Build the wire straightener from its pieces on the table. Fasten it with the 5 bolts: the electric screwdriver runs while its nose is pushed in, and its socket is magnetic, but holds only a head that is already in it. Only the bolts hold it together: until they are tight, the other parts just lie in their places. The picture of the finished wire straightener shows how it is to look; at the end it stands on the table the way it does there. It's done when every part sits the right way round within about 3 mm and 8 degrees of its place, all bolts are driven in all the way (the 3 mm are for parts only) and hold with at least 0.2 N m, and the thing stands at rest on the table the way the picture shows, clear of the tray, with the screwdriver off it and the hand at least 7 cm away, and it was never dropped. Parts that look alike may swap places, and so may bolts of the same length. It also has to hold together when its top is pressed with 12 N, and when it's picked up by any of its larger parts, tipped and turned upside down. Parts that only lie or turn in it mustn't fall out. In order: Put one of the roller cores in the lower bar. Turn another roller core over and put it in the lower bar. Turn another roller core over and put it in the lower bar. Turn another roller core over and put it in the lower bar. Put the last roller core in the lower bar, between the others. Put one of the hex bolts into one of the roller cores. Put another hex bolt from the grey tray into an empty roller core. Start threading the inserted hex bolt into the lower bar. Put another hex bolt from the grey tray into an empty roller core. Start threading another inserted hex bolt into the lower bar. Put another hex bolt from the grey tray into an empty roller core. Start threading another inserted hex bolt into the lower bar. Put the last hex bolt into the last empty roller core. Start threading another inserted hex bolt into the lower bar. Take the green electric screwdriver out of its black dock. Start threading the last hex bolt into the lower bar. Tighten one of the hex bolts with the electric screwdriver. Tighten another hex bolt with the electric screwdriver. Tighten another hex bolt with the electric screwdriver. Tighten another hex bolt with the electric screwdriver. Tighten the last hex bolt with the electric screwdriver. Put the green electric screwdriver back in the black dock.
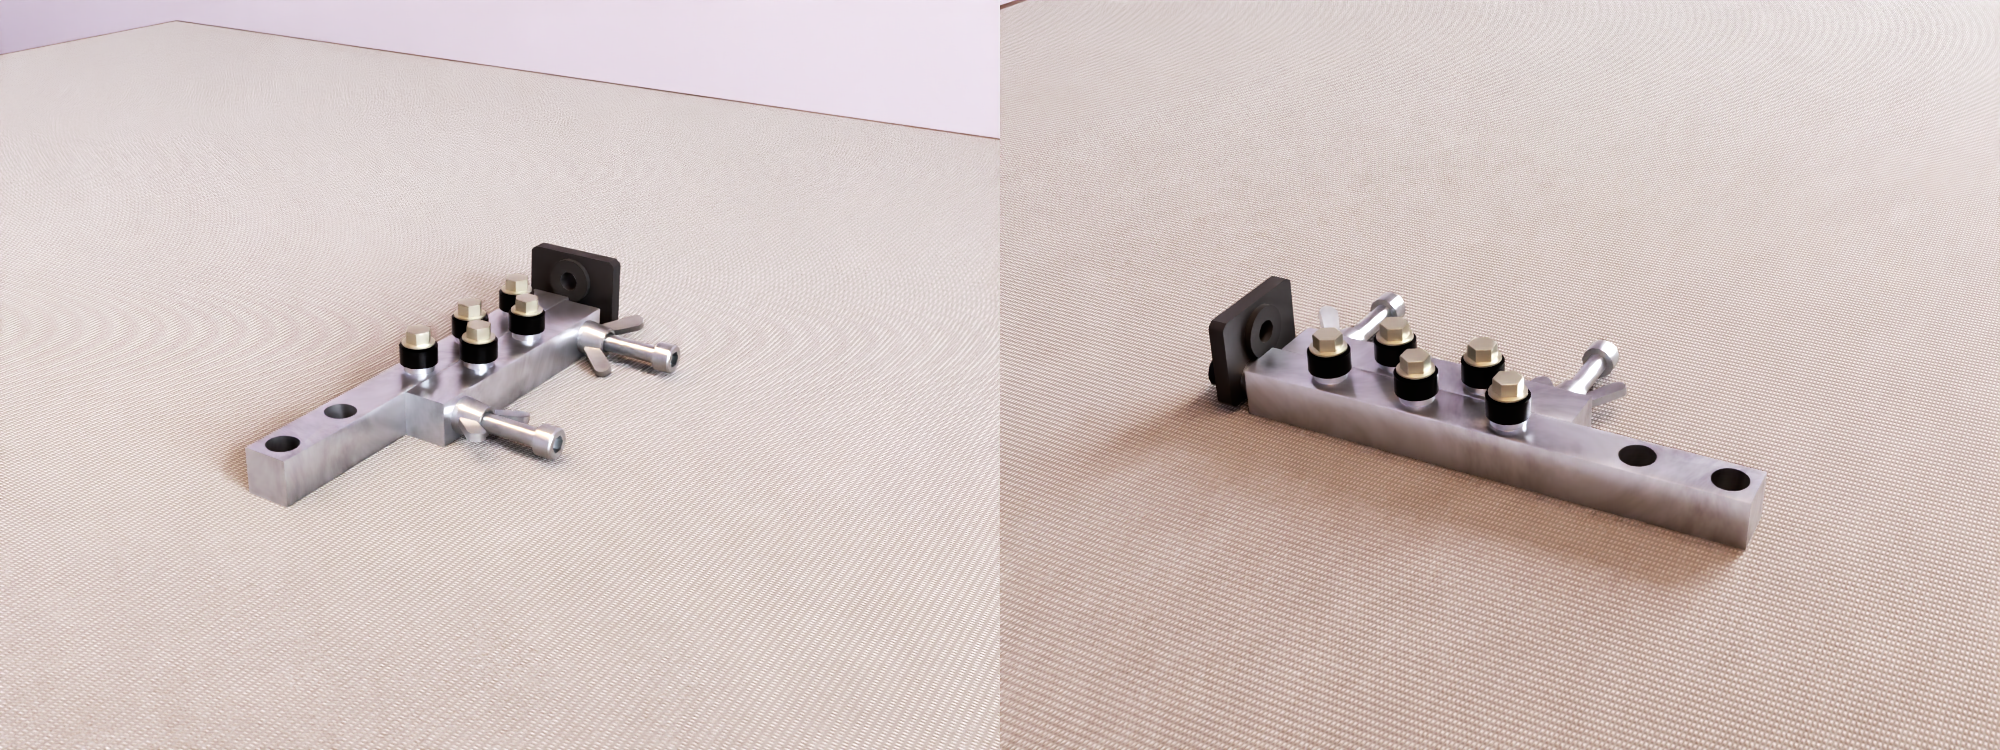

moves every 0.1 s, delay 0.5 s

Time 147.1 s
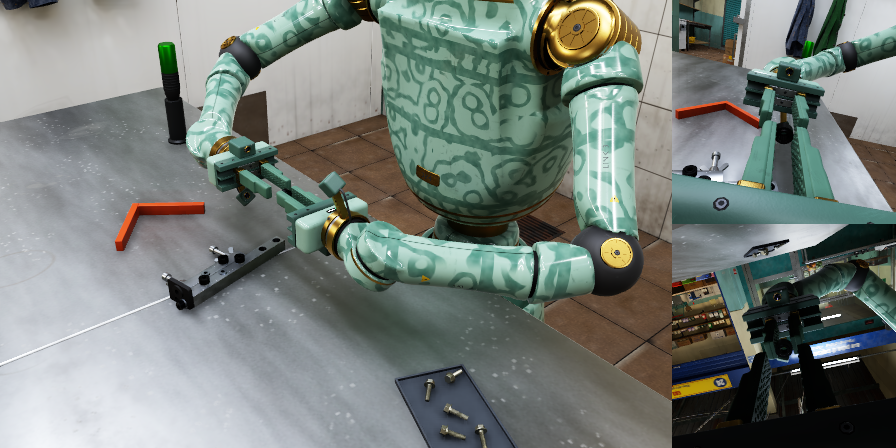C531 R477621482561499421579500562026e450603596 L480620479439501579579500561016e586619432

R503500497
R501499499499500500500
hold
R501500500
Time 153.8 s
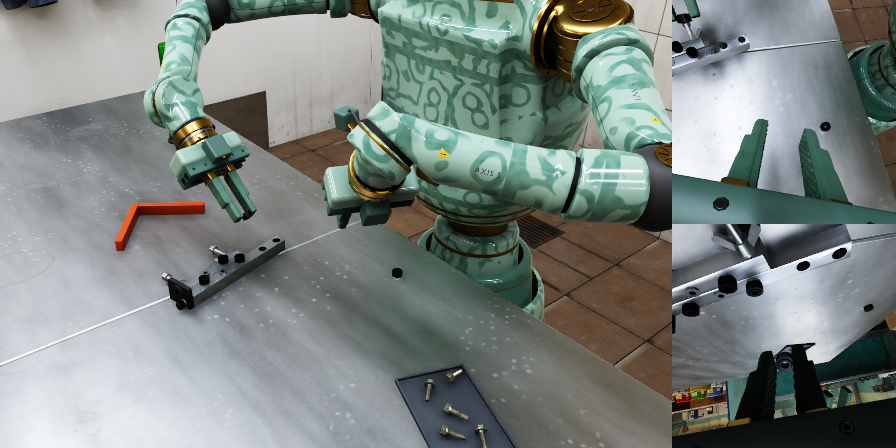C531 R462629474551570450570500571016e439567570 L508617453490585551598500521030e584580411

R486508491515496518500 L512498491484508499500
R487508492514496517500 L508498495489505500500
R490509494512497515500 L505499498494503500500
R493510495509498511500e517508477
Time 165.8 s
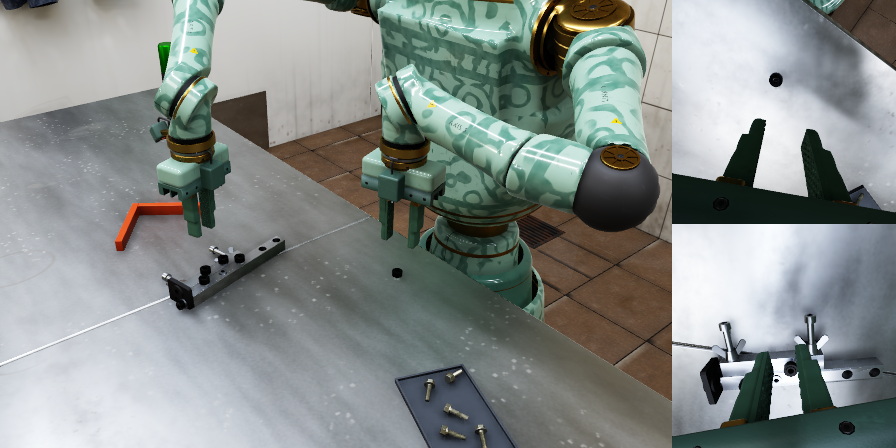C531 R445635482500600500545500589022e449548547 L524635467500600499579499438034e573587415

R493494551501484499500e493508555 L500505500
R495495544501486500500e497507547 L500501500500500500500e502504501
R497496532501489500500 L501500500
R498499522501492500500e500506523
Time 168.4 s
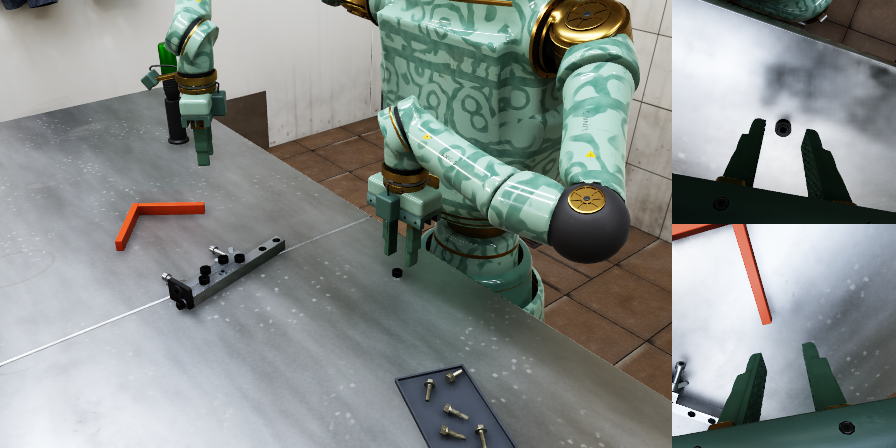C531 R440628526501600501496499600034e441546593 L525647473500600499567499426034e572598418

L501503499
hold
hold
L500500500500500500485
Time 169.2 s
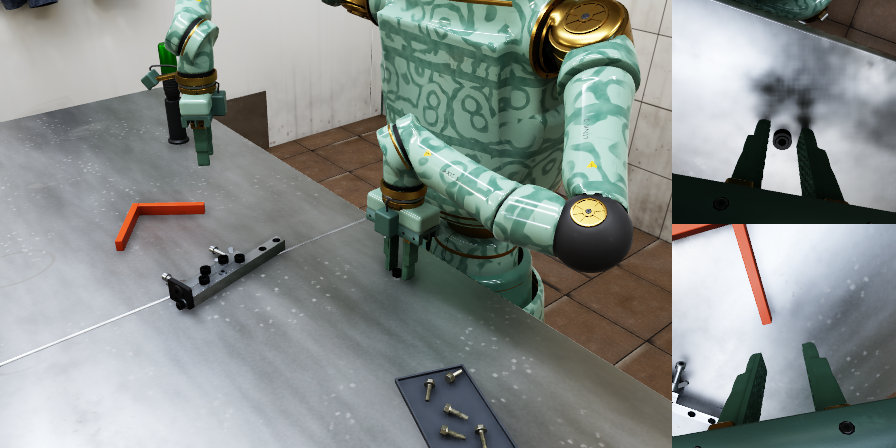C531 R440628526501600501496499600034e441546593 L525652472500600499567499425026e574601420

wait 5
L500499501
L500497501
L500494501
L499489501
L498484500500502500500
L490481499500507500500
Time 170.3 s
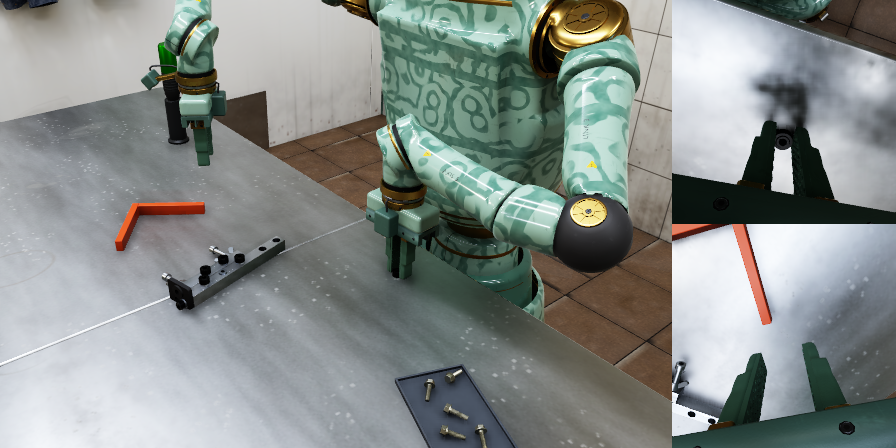C531 R440628526501600501496499600034e441546593 L525653472500600499567499425016e574601420

L479479498500512500500
L467480497500518500500e477489506
L458481495500525500500
L452483495500529500500
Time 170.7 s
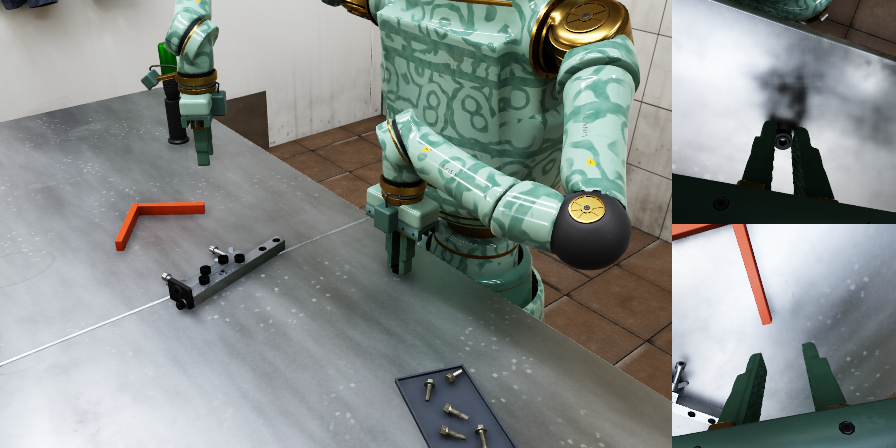C531 R440628526501600501496499600034e441546593 L524649472500600499566499425016e572598419

L447485495500530501500e465500517
L445487495500531501500
L447490495500531501500
L447495495500531502500
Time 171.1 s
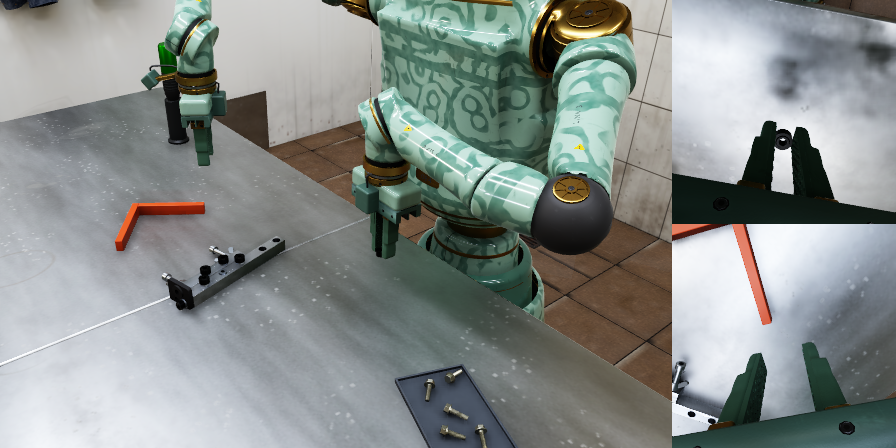C531 R440628526501600501496499600034e441545593 L513641471500600500548499412016e562593421

L445501494499532502500e467512535
L446505494499531502500
L449507494499530501500
L458508494499525502500
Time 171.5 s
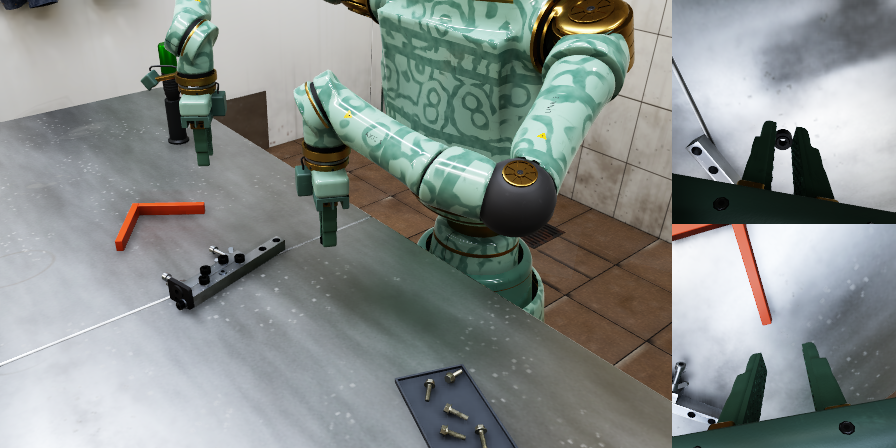C531 R440628526501600501496499600034e441545593 L491635469501600501505501400016e546593429

L469509496499518502500
L482509498499511502500
L492507499499505501500
L498504500499502501500
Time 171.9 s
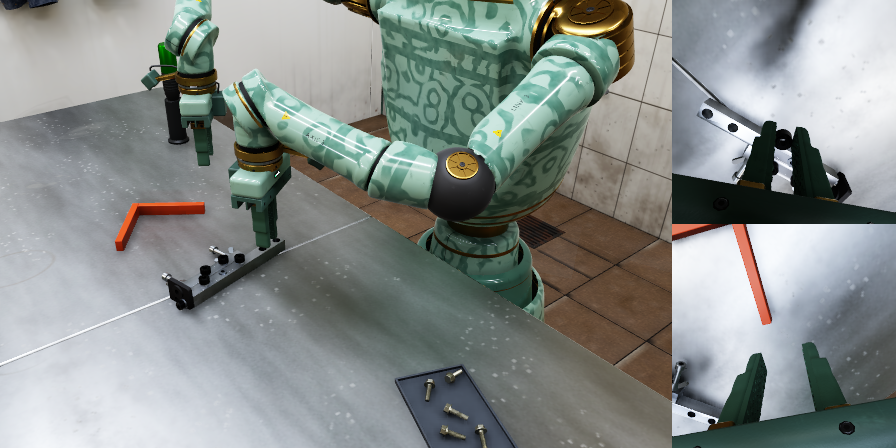C531 R440628526501600501496499600034e441545593 L468635466501600501459502409016e532595445

hold
hold
hold
hold
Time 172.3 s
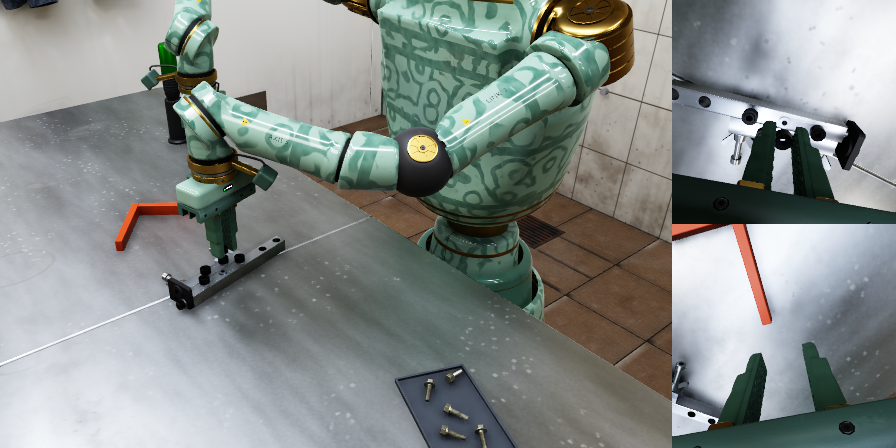C531 R440628526501600501496499600034e441545593 L456639465501600501439501421016e526594453

hold
hold
hold
hold
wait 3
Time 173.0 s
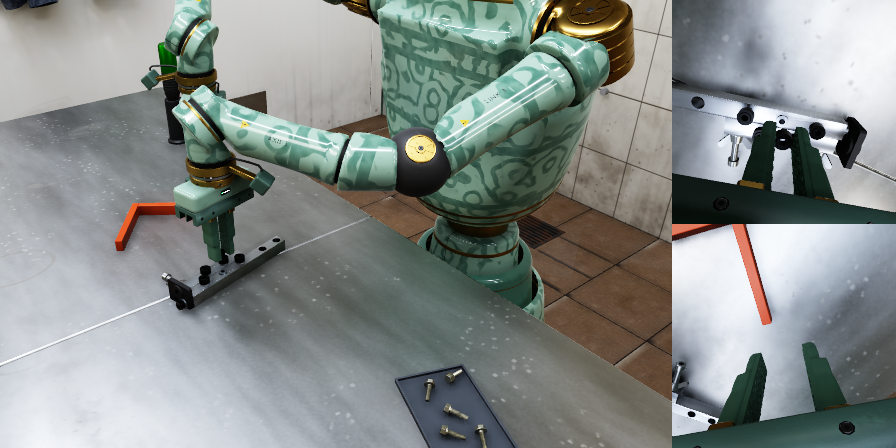C531 R440628526501600501496499600034e441545593 L456640465500600500438500422016e526595453

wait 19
L500500500
L501502500500499500500
L502505500
L502508500
L501510500
L501512500
L501511501
L500507501
L500504501
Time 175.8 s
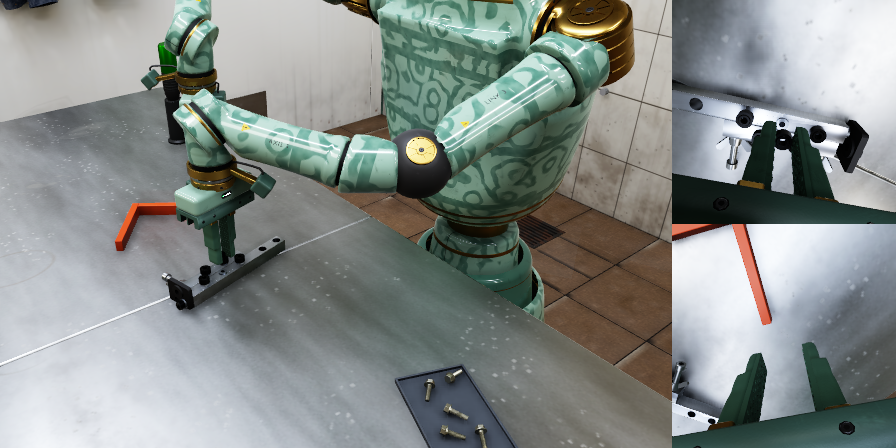C531 R440628526501600501496499600034e441545593 L456642465501600500439501421016e527596453

L501502500
L501501500
hold
hold
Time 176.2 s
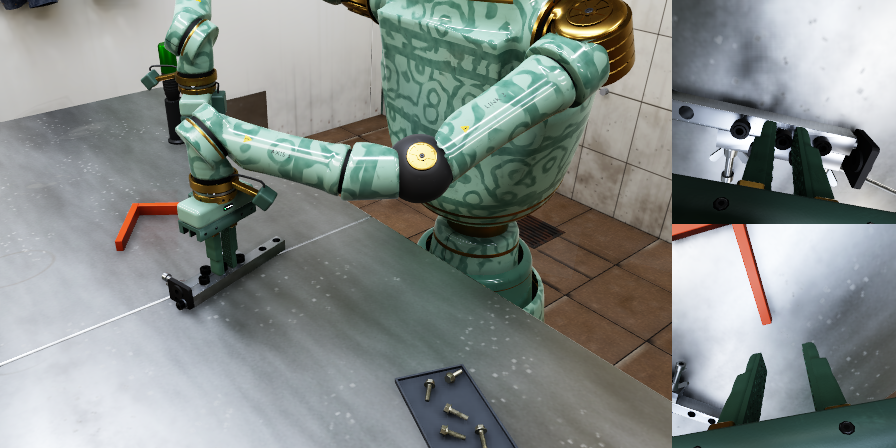C531 R440628526501600501496499600034e441545593 L456647465501600500439501421016e527598454

hold
hold
hold
hold
hold
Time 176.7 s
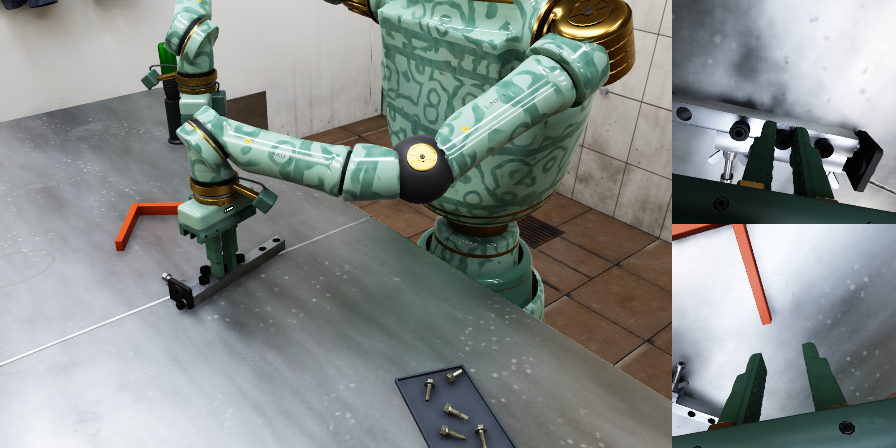C531 R440628526501600501496499600034e441545593 L456647465500600500439500421016e527598454

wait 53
L500501500500500500514
L500501500500500500506
hold
hold
L501498500
L501496500
L501492500
L502487499
L505483497500502500500
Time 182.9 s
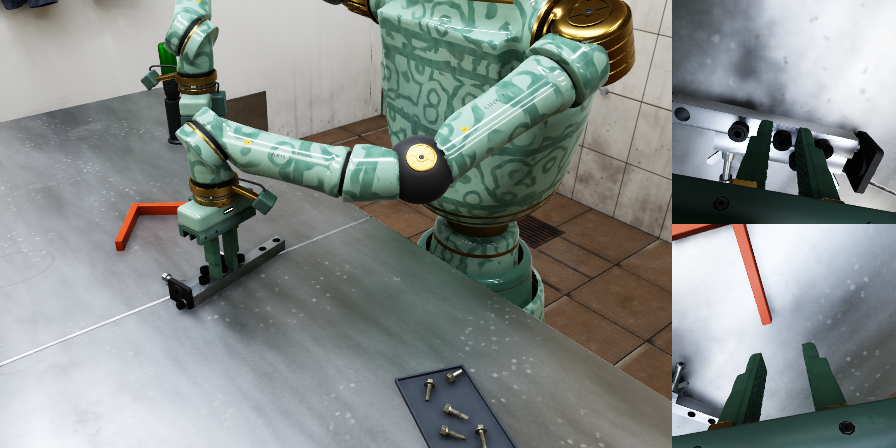C531 R440628526501600501496499600034e441545593 L456647465500600500439500421022e527598455

L511481492500507501500
L519482486501513501500
L530486480502518501500
L538490475502523501500
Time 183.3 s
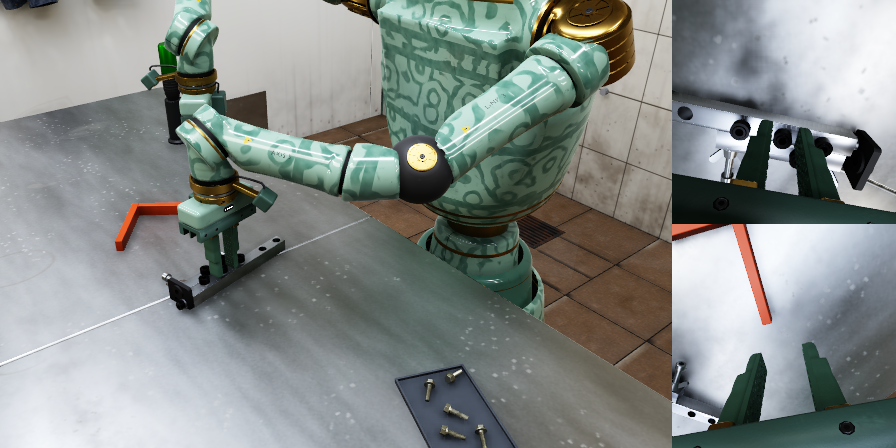C531 R440628526501600501496499600034e441545593 L456645465500600500439500421022e527597453

L544492470502526501500e539509466
L546492468502527500500
L546493469503527500500
L544494470503528500500e541497471
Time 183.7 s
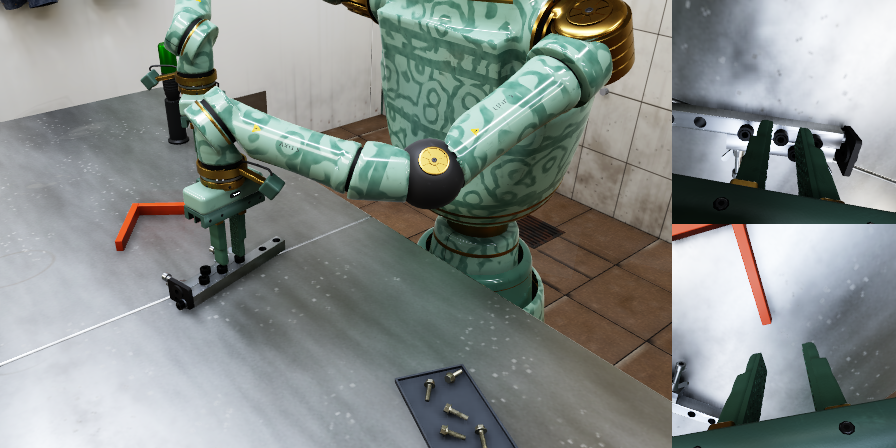C531 R440628526501600501496499600034e441545593 L462638460499600501428500430022e534598444

L545496470503528499500
L546499470503527499504
L546503471503527499500e543497483
L546506471503528499507
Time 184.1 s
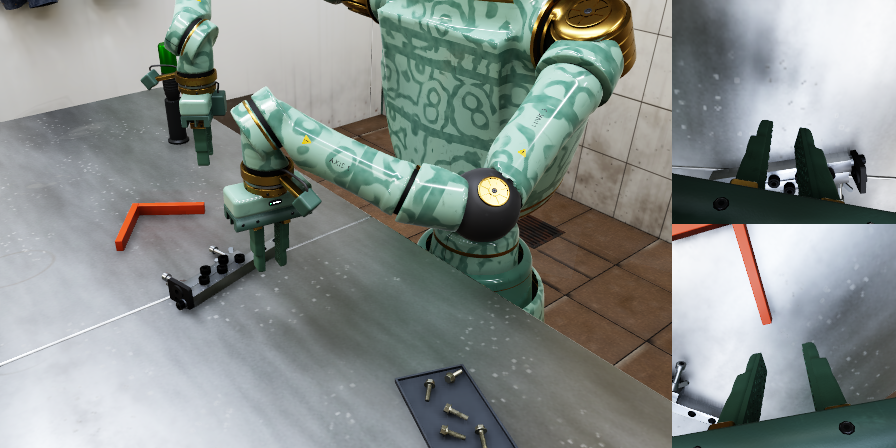C531 R440628526501600501496499600034e441545593 L481634448497600505408499461022e552601430

L545508471503528499500
L545509471503528498500e540497492
L545509471502527498500
L543509472502526498504
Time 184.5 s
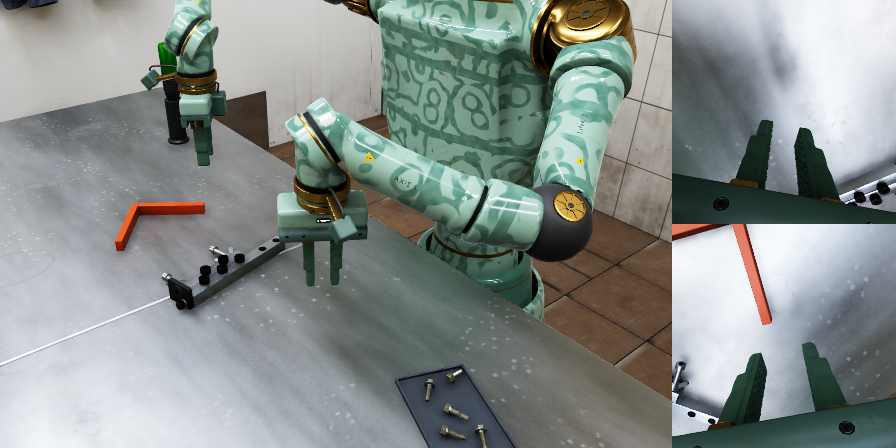C531 R440628526501600501496499600034e441545593 L500633435500600509400500501026e571600421

L538511475502523498500e529496499
L531513478502519498500
L521514484501514499500
L513514491500509499500
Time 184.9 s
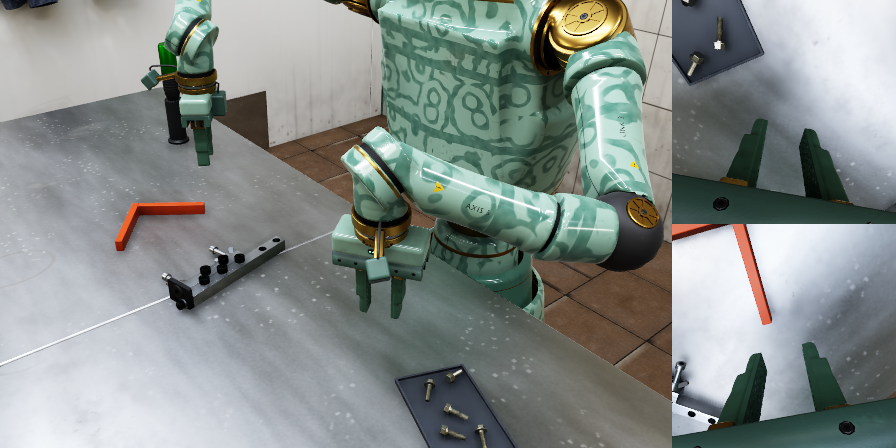C531 R440628526501600501496499600034e441545593 L519636422506599512409500541031e588599417

L506511496
L501507499
hold
hold
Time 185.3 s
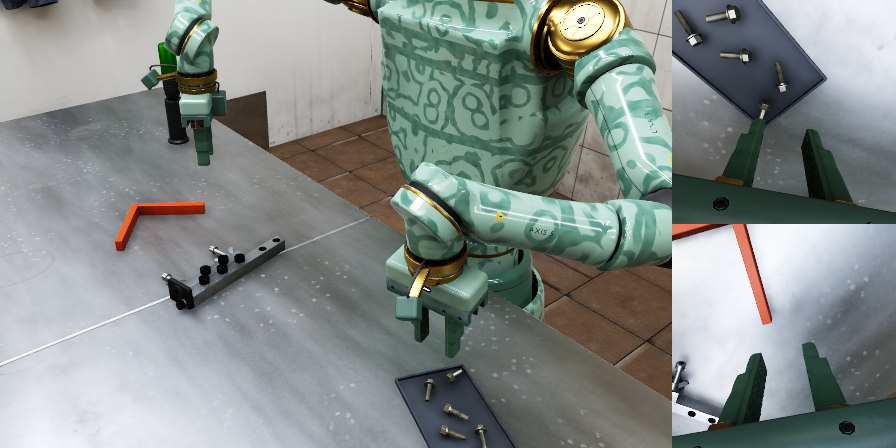C531 R440628526501600501496499600034e441545593 L534641412512598513427500568035e598600418

hold
hold
hold
hold
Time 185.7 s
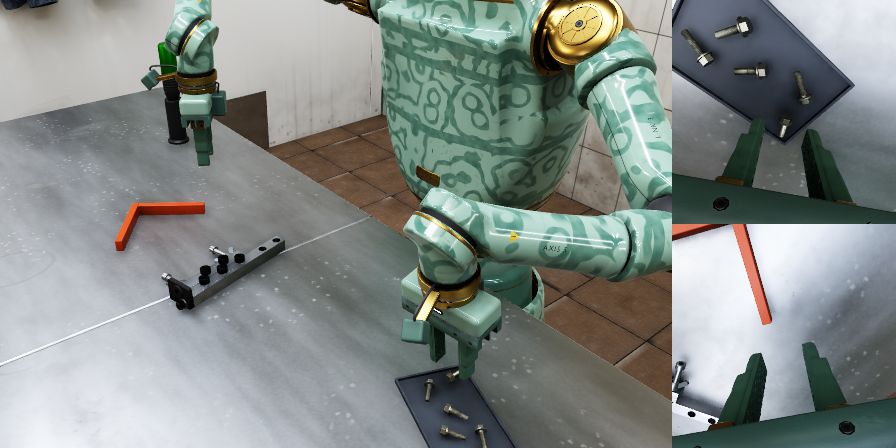C531 R440628526501600501496499600034e441545593 L536646410513598512430501572035e599602419

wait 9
L500501501
L500502500
L500505500500500500486
L500509499
L500511499
L500510499
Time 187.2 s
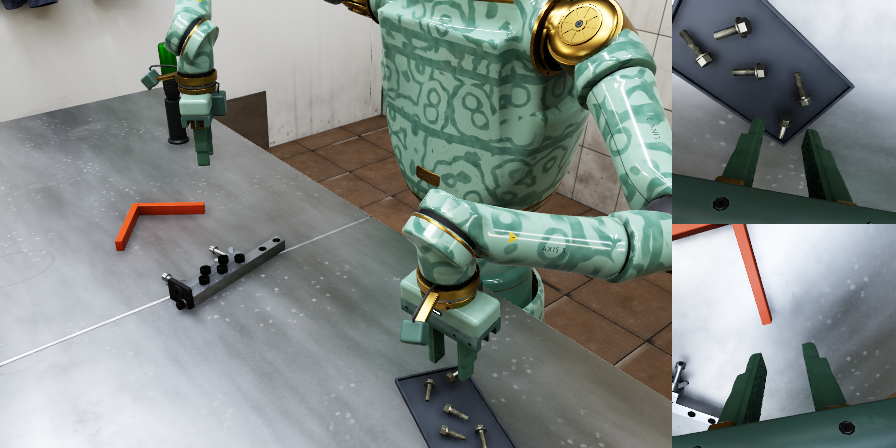C531 R440628526501600501496499600034e441545593 L536646411513598512430501572035e599602419

L499508499
L499505500
hold
hold
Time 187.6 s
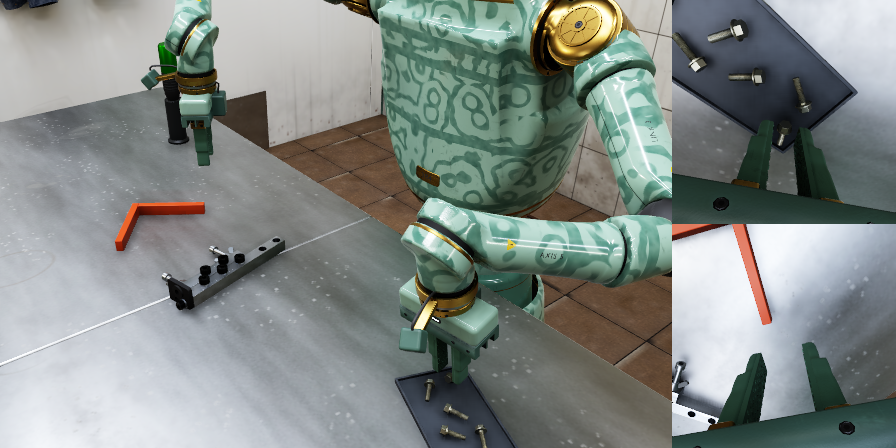C531 R440628526501600501496499600034e441545593 L536649410513598512430501572021e598604421

L501500500500500500488
hold
hold
hold
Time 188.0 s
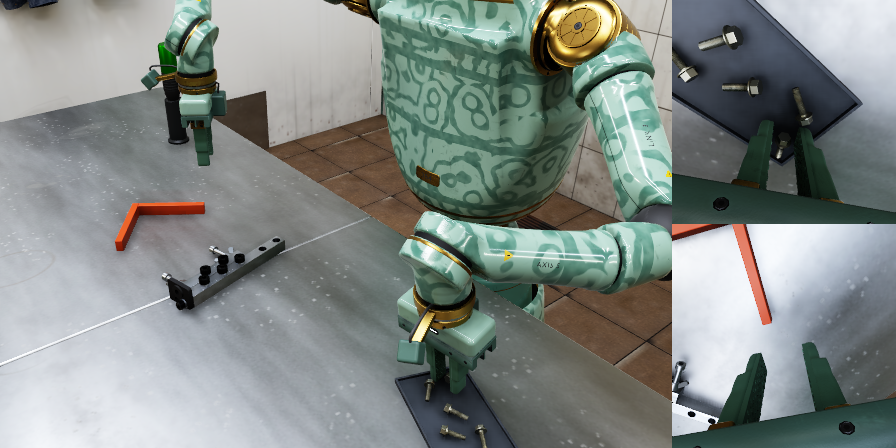C531 R440628526501600501496499600034e441545593 L535652410513598512430501572021e598606422

hold
L500500500500500500494
hold
hold
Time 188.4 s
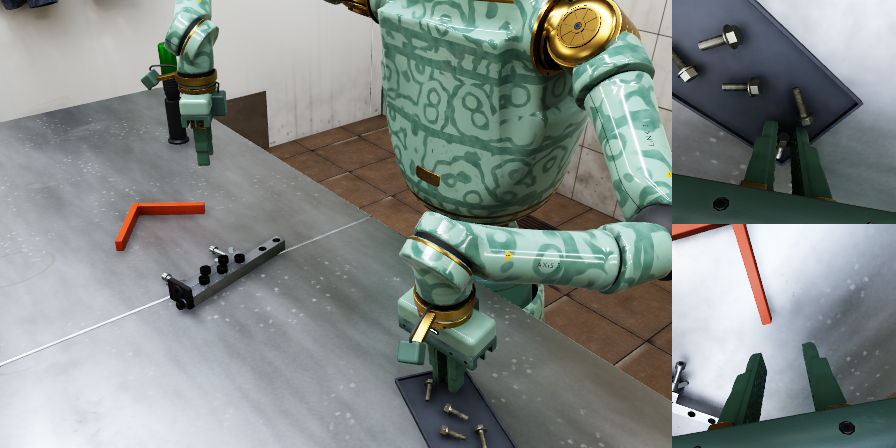C531 R440628526501600501496499600034e441545593 L535652410513598512430501572014e598606422

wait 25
L500497501
L500494501
L500488502500500501500
L498484503
L492481507497500503500
L484480512494500506500
L475481519491500509500
L467483524489500512500e485509504
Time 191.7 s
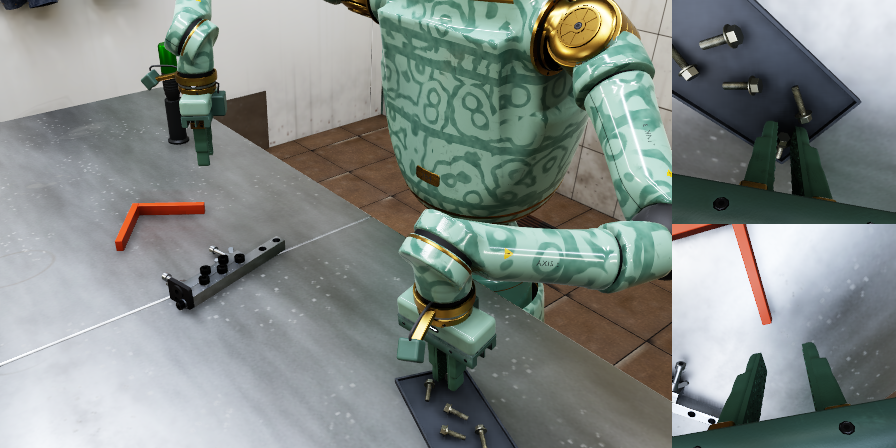C531 R440628526501600501496499600034e441545593 L535649410513598512430500572014e598604421

L462484527487501514500
L460485529487501515500
L459485531486500515500e472517512
L459487532486500515500
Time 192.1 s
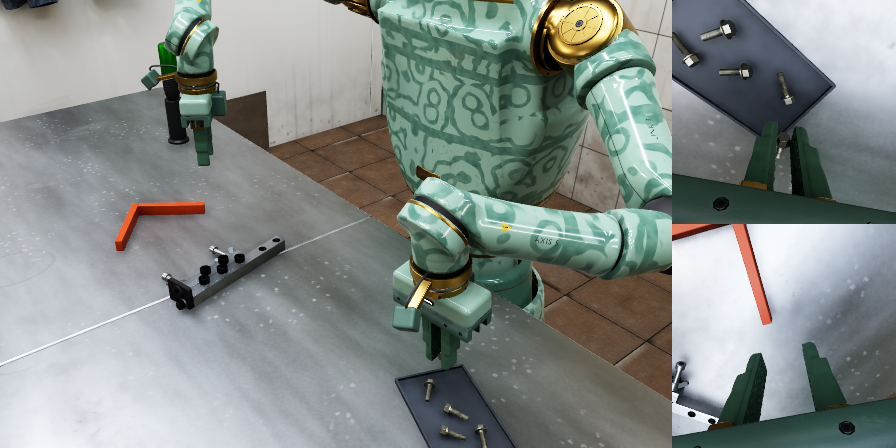C531 R440628526501600501496499600034e441545593 L530642414507600506430501572014e597602419

L458488532486501515500
L458490532486501516500
L458492533485501516500e467522527
L459496533485501516500
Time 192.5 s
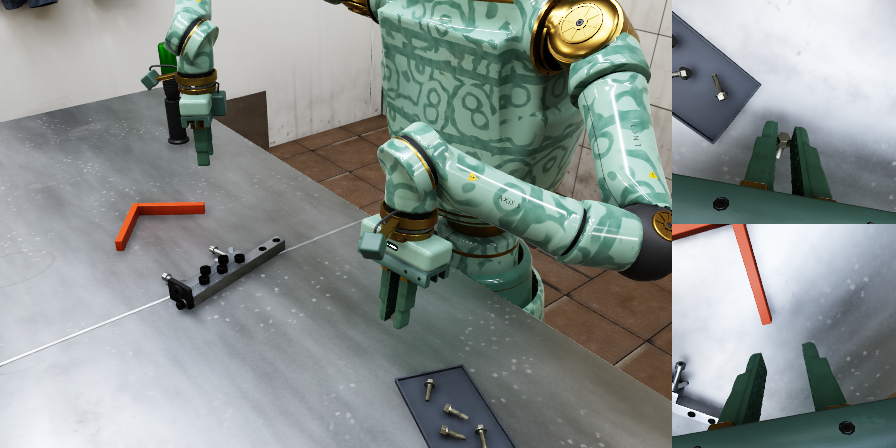C531 R440628526501600501496499600034e441545593 L514636426487598486431501572014e586608423

L459499533485500516500
L458501534485501516500
L458502534485501516500
L458503533486501516500
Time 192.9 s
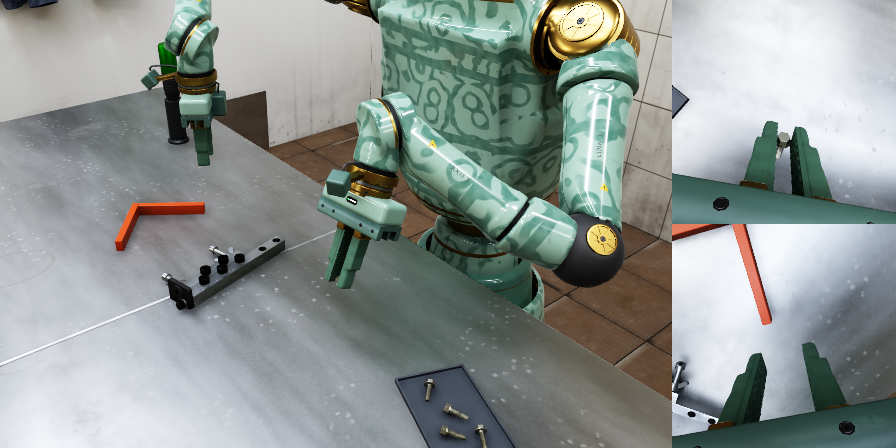C531 R440628526501600501496499600034e441545593 L495631439466588467431500572014e571616432

L459504532486501516500
L462506530487502514500
L470507523489502511500
L478508516492501509500
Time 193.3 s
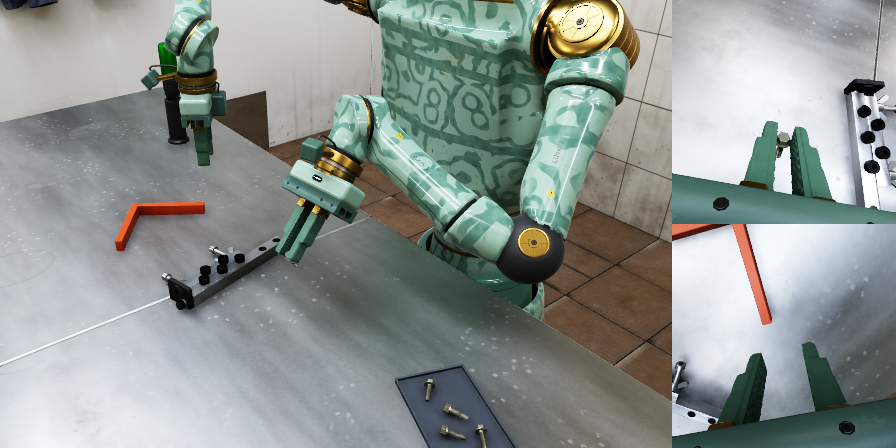C531 R440628526501600501496499600034e441545593 L477630454447568449431501572014e558620442

L488509509495501505500
L496508503
L500505499500500500500
hold
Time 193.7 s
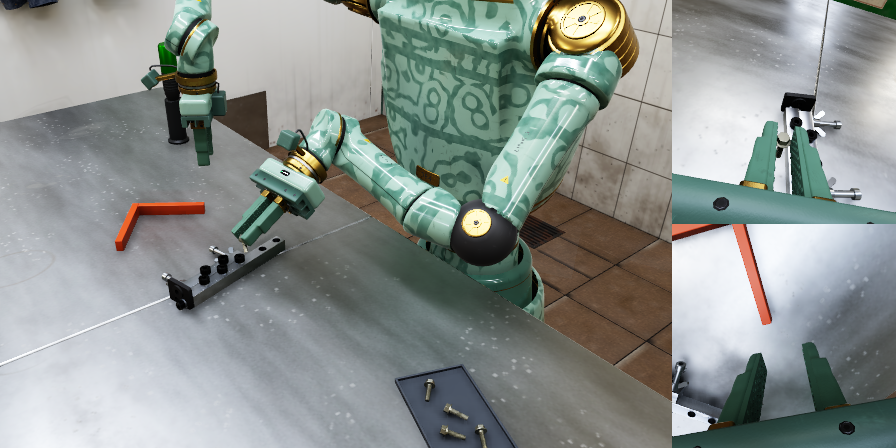C531 R440628526501600501496499600034e441545593 L460632467435544438432500573014e546618451

hold
hold
hold
L500500500
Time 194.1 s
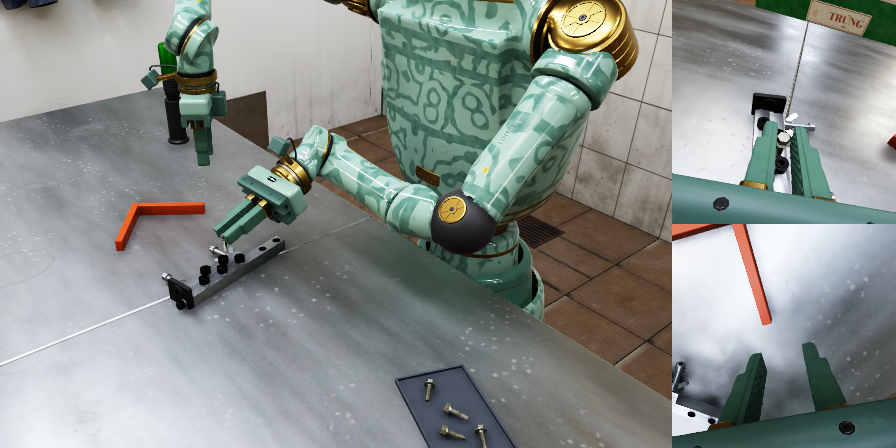C531 R440628526501600501496499600034e441545593 L455635470431536437432500574014e544618454

hold
hold
hold
hold
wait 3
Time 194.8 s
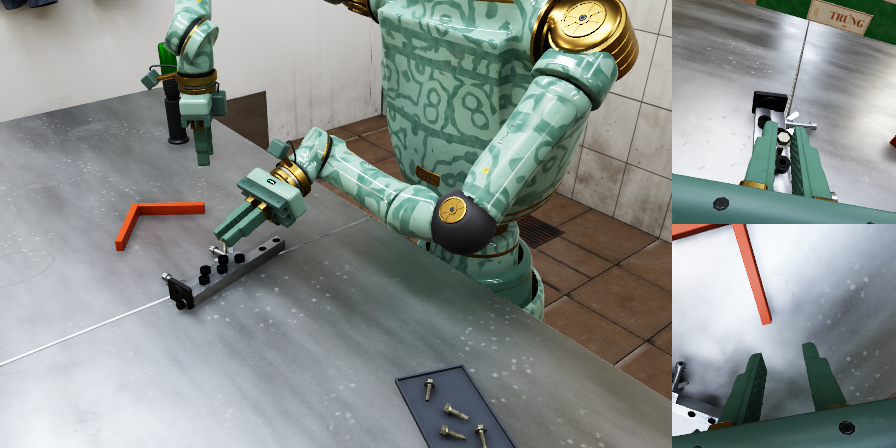C531 R440628526501600501496499600034e441545593 L455636470432536436432500573014e544618454

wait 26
L500500500499500500500
L499501501
L497502503
L497503503
L498503503
L500503502
L500503500
L500502499
L500502499
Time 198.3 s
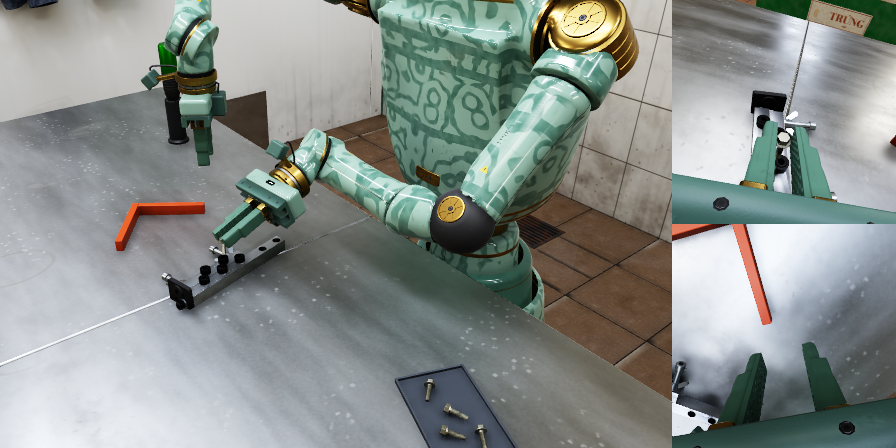C531 R440628526501600501496499600034e441545593 L454636471432535436432501573014e543618455

L501502500
L501503501
L500505500e498498499
L500500500
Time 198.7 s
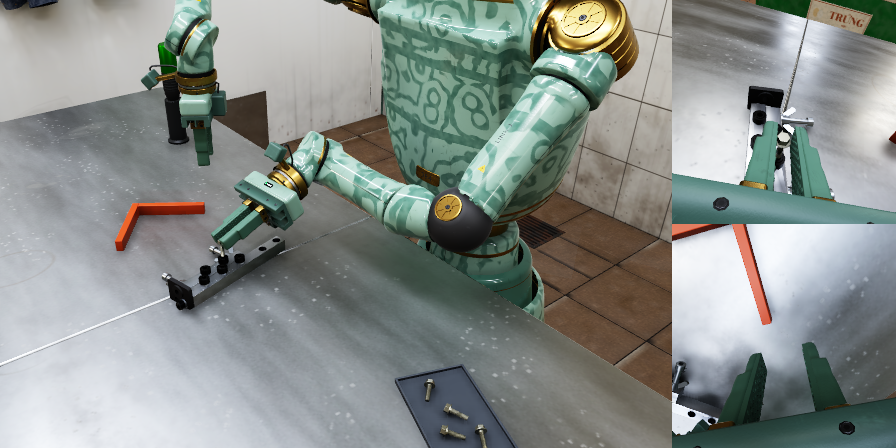C531 R440628526501600501496499600034e441545593 L453638471432535436432501573014e543618455

hold
hold
hold
hold
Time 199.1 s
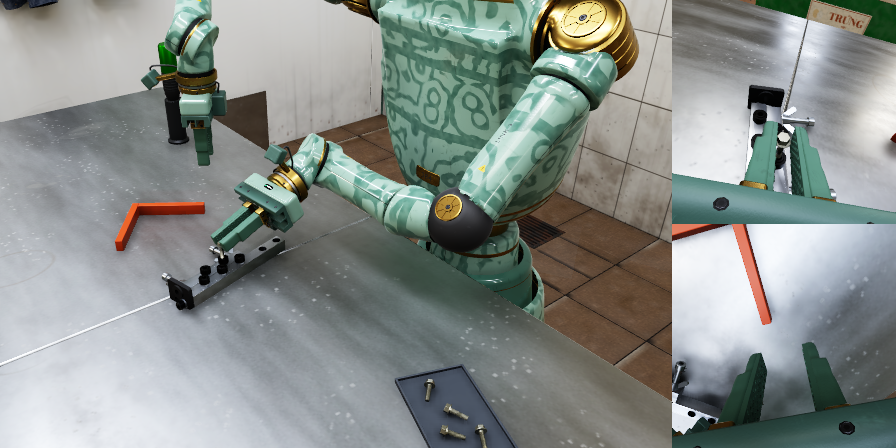C531 R440628526501600501496499600034e441545593 L454638471431534436432501573014e543618455

hold
hold
hold
L501500501
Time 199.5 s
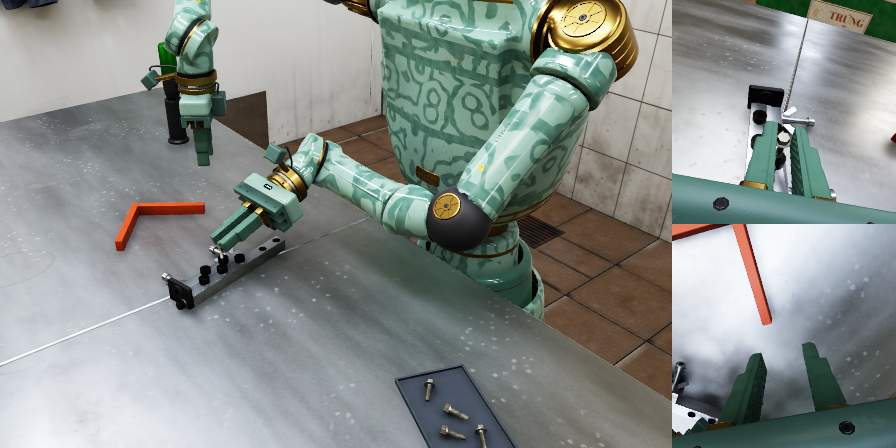C531 R440628526501600501496499600034e441545593 L453638471432535436432501573014e542617455

L501500502
hold
L500500500
L500499499
hold
L501499499
hold
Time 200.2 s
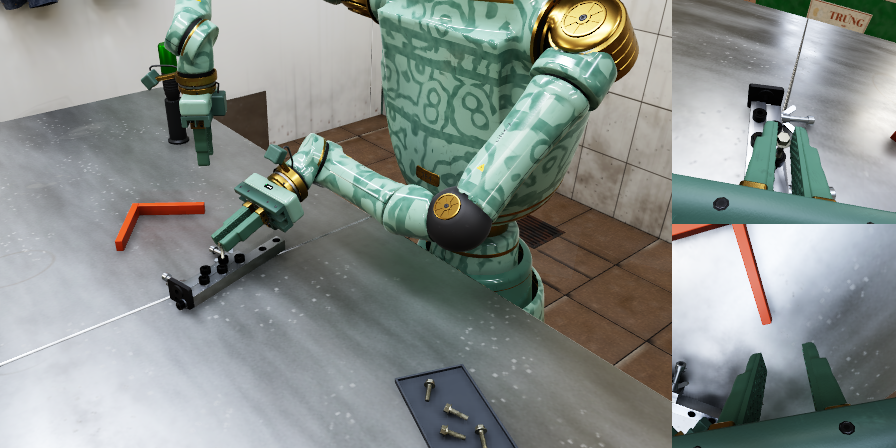C531 R440628526501600501496499600034e441545593 L454639471432535436432501573014e542618455

L501500501
hold
L501501501
L500502500
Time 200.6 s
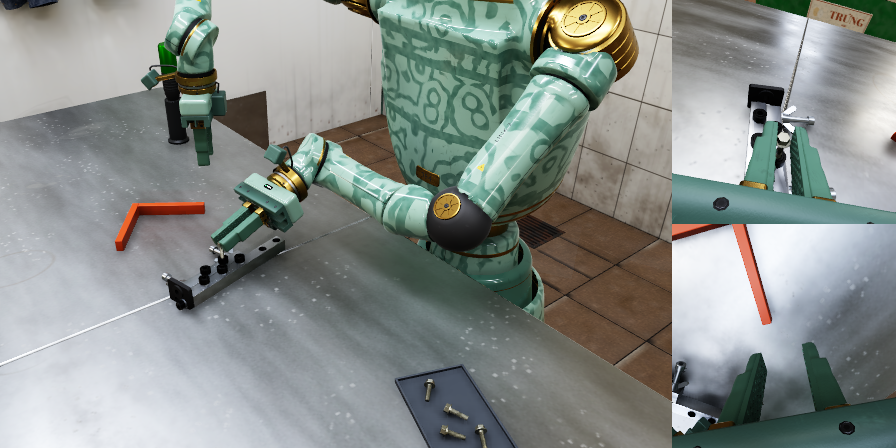C531 R440628526501600501496499600034e441545593 L454638471432535436432501573014e543617455

L500503500
L500504500
L501505500
L501504500
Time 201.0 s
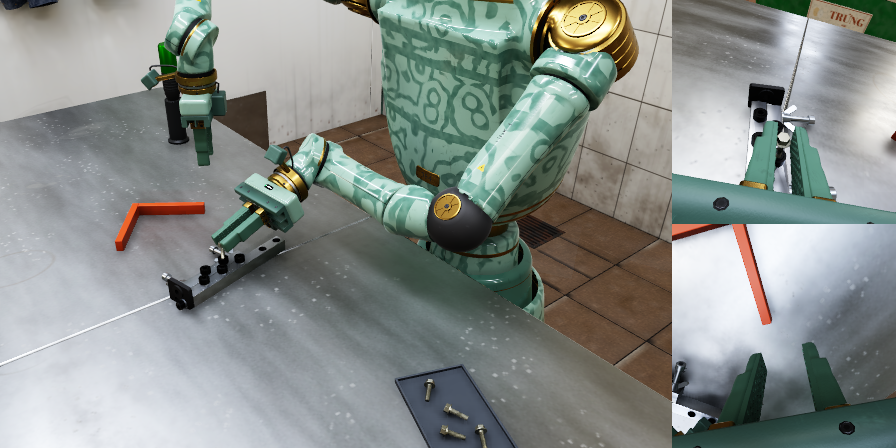C531 R440628526501600501496499600034e441545593 L454639471432535436432501573014e543618455

L501504500
L500503500
L500502500
L501502500
